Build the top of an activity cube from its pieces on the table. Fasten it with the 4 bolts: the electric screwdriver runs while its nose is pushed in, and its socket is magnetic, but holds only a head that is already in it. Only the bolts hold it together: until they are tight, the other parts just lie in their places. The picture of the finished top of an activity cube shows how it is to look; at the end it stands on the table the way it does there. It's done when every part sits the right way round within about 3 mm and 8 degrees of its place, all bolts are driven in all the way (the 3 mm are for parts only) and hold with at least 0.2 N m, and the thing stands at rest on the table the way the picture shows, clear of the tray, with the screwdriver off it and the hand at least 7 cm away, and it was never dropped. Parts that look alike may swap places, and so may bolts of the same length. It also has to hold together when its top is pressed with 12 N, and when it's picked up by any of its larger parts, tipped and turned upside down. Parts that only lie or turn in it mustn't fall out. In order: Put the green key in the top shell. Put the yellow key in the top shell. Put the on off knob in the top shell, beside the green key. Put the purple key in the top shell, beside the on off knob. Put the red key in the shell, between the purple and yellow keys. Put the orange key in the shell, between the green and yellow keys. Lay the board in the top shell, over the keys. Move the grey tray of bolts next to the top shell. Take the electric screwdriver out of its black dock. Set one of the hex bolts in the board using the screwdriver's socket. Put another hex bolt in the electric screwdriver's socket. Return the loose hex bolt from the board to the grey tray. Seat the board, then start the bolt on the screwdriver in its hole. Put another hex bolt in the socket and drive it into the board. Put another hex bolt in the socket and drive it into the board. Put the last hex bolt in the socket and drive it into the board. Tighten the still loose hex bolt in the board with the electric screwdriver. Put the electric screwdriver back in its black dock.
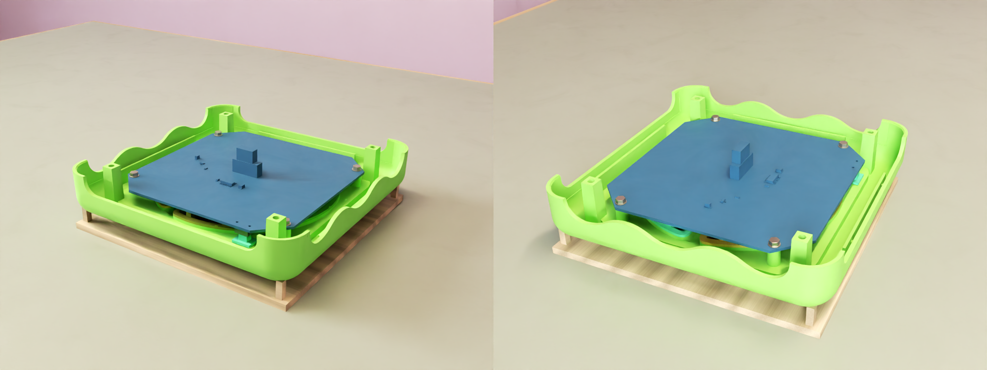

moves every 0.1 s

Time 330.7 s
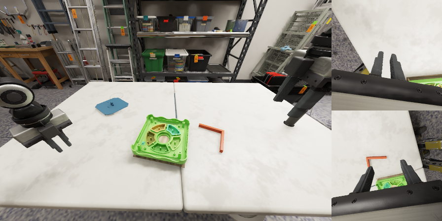C538 R585548309500600500476500403062e626524261 L415589306500600500554500584017e375535244 E503538

R509500492500503500500 L509500509500503500500 B500500469
R509500491500503500500 L510499509500503500500 B500500463
R509500491500502500500 L510499508500503500500 B500500458
R508500492500502500500 L509500508500503500500 B500500452
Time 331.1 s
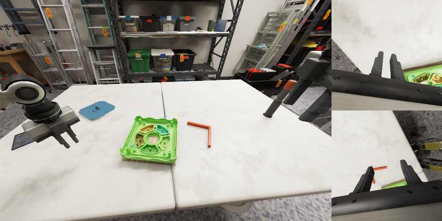C538 R589548306500600500472500404062e627525257 L419589310500600499558500582017e376534248 E503538

R508500492500503500500e504498488 L508500508500502500500 B500500446
R508500492500503500500 L508500508500502500500 B500500441
R507500493500502500500 L508500507500503500500 B500500437
R506500494500502500500 L508500506 B500500433
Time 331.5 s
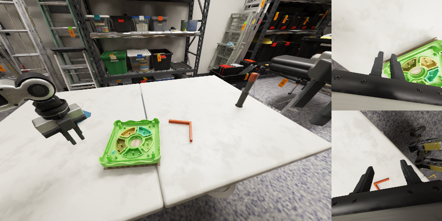C538 R593548302500600500468500405062e629525254 L422589313500600499561501580017e377534252 E503538

R506500494500502500500e503498490 L507500505501502500500 B500500429
R506500493500502500500 L507500505501502500500 B500500425
R505500494500502500500 L506500504500502500500 B500500422
R504500495 L505500504 B500500420
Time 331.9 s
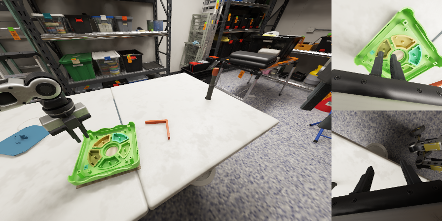C538 R595548300500600500465501406062e630525250 L425589315500600500563500578017e378533255 E503538

R503499497500501500500 L504500503500501500500 B500500419
R503499497 L502500502 B500500418
R502500498500501500500 L502500501 B500500417
R501500498e500497497 L502500501500501500500 B500500417
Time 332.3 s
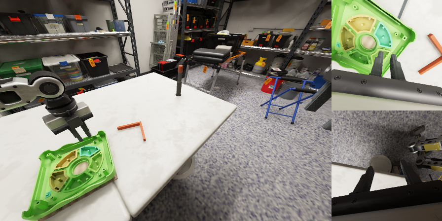C538 R596548299500600501464501407062e630526249 L426589316500600499563500577017e379533257 E503538

B500500417
R500500500 B500500419
R499500501 L499500499 B500500420
R498500502 L497500498500499500500 B500500422
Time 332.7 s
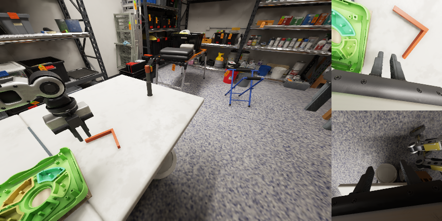C538 R596548299500600501464501407062e631525248 L426589316500600499564500577017e379533257 E503538

R498500503500499500500 L497500498 B500500425
R497500504 L496500497501499500500 B500500429
R496500504499499500500 L495500496501499500500 B500500433
R495500504499498500500 L494500495500498500500 B500500436
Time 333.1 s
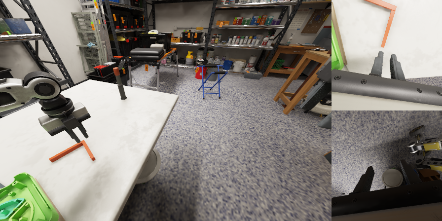C538 R594548300500600500466500406062e630524249 L424589315500600500562500578017e378533256 E503538

R495500505500498500500e498502509 L494500495 B500500441
R495500506500498500500 L494500495500498500500 B500500446
R494500507500498500500 L493500494500497500500 B500500451
R493500507501498500500 L492500494 B500500457
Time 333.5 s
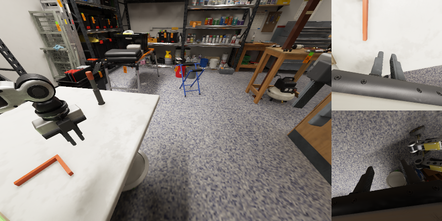C538 R592548303500600500469500405062e629525252 L421590312500600500560500580017e377534253 E503538

R492500508500497500500e496501511 L492500493500498500500 B500500463
R492500508500497500500 L492500492500497500500 B500500469
R492500508500497500500 L491500492500497500500 B500500476
R491499508500497500500 L490500492500497500500 B500500483
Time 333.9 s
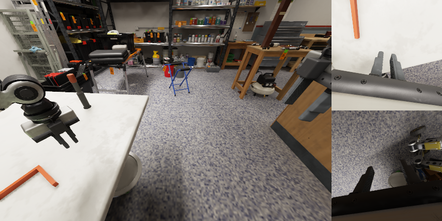C538 R588548307500600500473500404062e628524255 L417589309500600500556500583017e376535250 E503538

R490500509500497500500 L490500491500497500500 B500500489
R490500509500497499500 L491500491500497500500
R491500508500498500500 L492500492500497500500 B495500500
R493500506500498500500 L493500493500498500500 B487500501
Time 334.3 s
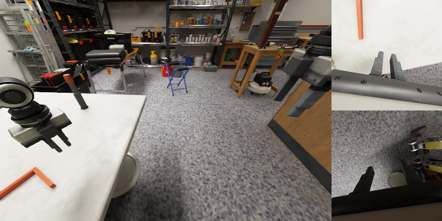C538 R584548310500600500477500403062e626523259 L414589305500600499553500585017e375535245 E503538

R496500502 L496499495 B477500500
R498500500e499504504 L498499497 B468500500
B459500500
B452500500
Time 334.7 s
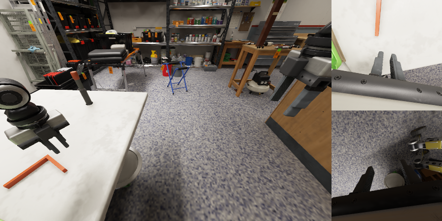C538 R583548311500600500478500403062e625524264 L413589304500600500552500585017e375536245 E503538

B446500500
B441500500
L500500500 B437500500
B434500500
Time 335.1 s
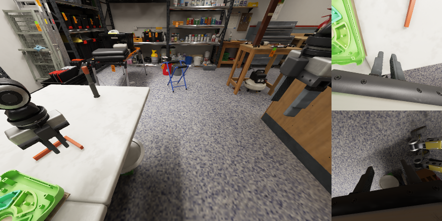C538 R583548311500600500478500403062e625524265 L413589304500600500552500585017e375536247 E503538

B433500500
B433500500
B434500500
B436500501
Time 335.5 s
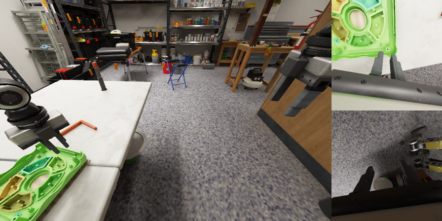C538 R583548311500600500478500403062e625524265 L413589304500600500552500585017e375536247 E503538

B439500501
B444500500
B451500500
R500500501 B458500500
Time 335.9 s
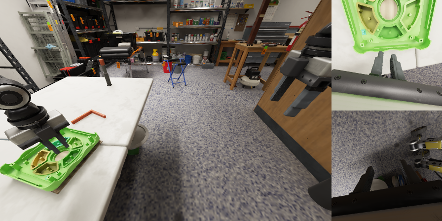C538 R583548311500600500478500403062e625524263 L413589304500600500552500585017e375536245 E503538

B466500500
B474500500
B483500500
B492500500
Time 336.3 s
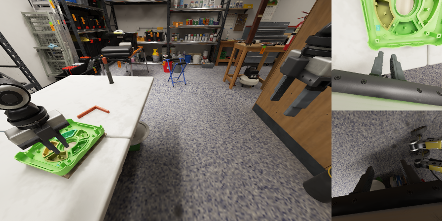C538 R583548311500600500478500403062e625524262 L413589304500600500552500585017e375536244 E503538

R499501502500499500500 L498500499500499500500 B499500508
R493501507500498500500 L493501494500497500500 B501500524
R484500513500495500500 L486501485500495500500 B500500541
R478499516500494500500 L481500479500494500500 B499500554
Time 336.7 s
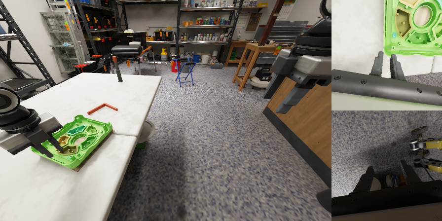C538 R579548315500600500483500402062e624524262 L409589300500600500548500588017e375536241 E503538

R479499515500494500500 L483500480500494500500 B500500560
R486500510500496500500 L489500487500496500500 B500500557
R496501503 L498500497 B500500547
R507500495500502500500 L506500506500502500500 B499500532
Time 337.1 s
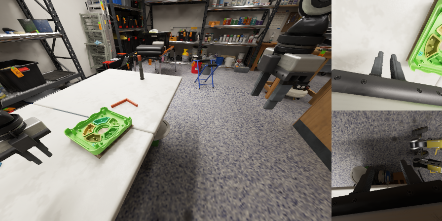C538 R575548318500600500487500401062e620523269 L405589296500600500544500590017e375537232 E503538

R517500488500505500500 L514500516499505500500
R522500484500506500500 L518500521499506500500
R520500485500505500500 L517499519500506500500
R512500490500504500500 L511500511
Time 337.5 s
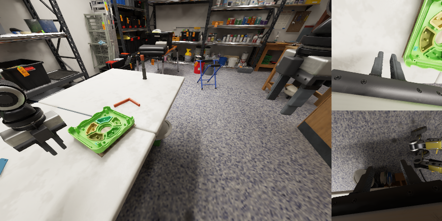C538 R583548312500600500479500402062e624524263 L412589304500600500551500586017e375536241 E503538

L504500504
R501500499
L500500501500501500500
hold
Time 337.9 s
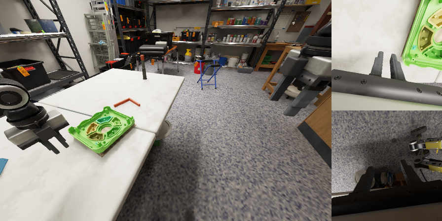C538 R583548311501600500478500402062e625524262 L413589304500600500552500585017e375536243 E503538

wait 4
E501500
E515500
E542500
E576500
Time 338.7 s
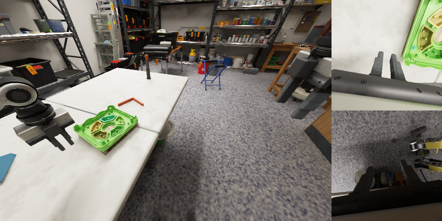C538 R588548306501600500472500404062e627524254 L418589310500600500557500582017e376536251 E507538

E606500
E626500
E633500
E625500
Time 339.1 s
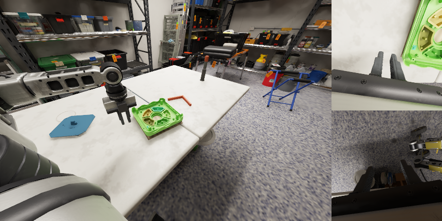C538 R616548256500600500429500429062e625524192 L468589341500600499590500544017e403536309 E535538

E602500
E568500
hold
hold
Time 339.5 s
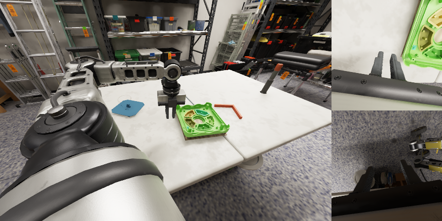C538 R619548214500600500409500459062e604524151 L511589347500600499600500510017e439536340 E556538

hold
hold
hold
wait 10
L494501505500497500500
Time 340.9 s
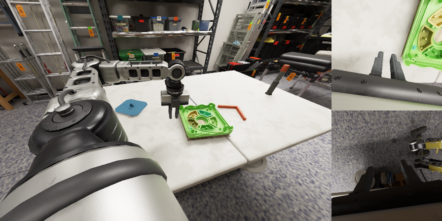C538 R619548213500600500408500460062e603524150 L513589347500600499600500508017e441536341 E557538

L485502513500493500505
L475502522499488501500
L468503529499484501500
L464504533500482501500
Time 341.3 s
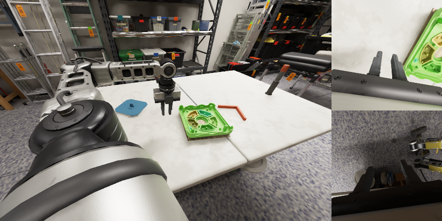C538 R619548213500600500408500460062e603524150 L503590355499600498597501525022e434536336 E557538

L461505535500481501500
L460506536499481501500
L460505536500481501500
L460505535500481501500e491503493
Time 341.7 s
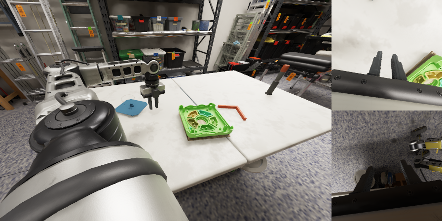C538 R619548213500600500408500460062e603524150 L485593371499600497585503552022e427536331 E557538

L461504535500481501504
L461504535500481501500
L461504536500481501500
L461505536500481501500
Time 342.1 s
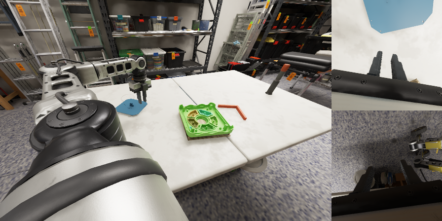C538 R619547213500600500408500460062e603524150 L467594386499600496567504574022e426536330 E557538

L462505536500481502500
L462505535500481502500
L463504534500482501500
L468503529500485501500
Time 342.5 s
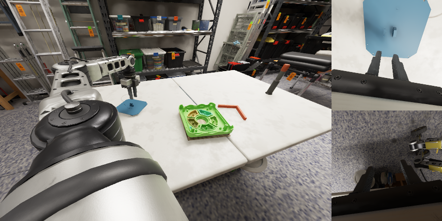C538 R619547213500600500408500460062e603524150 L450595402499600494543506590026e432536335 E557538

L477503522500488501500
L487502513500493501500
L495501506
hold
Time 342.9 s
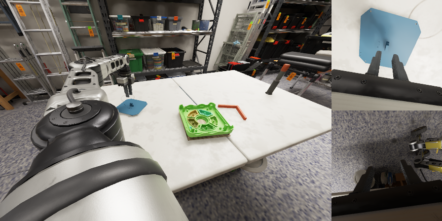C538 R619547213500600500408500460062e603524150 L443596408499600493532507595026e439536340 E557538

hold
hold
hold
hold
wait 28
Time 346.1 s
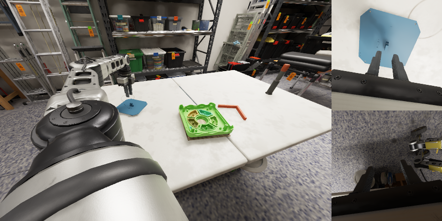C538 R619547213500600500408500460062e603524150 L443596408498600494532506595026e439536340 E557538

L500504499
L501512498
L501520498
L501525498
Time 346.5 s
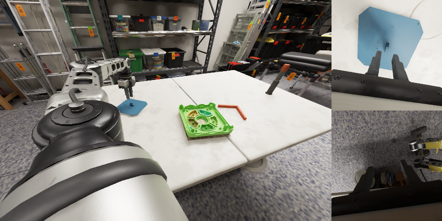C538 R619547213500600500408500460062e603524150 L443601407498600494532507595026e438537340 E557538

L501526498
L500522499501500501500
L500517499
L500513499
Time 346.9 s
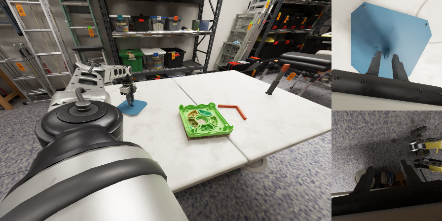C538 R619547213500600500408500460062e603524150 L444611407497600494532506595026e440538340 E557538

L500510500
L500505500
hold
hold
